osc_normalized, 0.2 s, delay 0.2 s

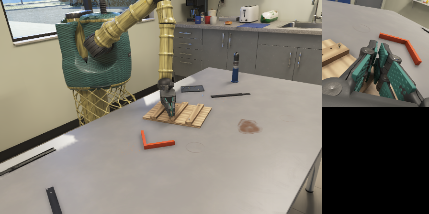R 604 -599 824, 31 -92 -24, -95 -31 -1, 6. Base. Camera 831 -1717 1374, -22 88 -42, 98 21 -6

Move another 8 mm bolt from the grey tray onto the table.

[0.004, 0.003, -0.001, 0.006, 0.000, 0.005, 0.62, 0.000, 0.000, 0.000]
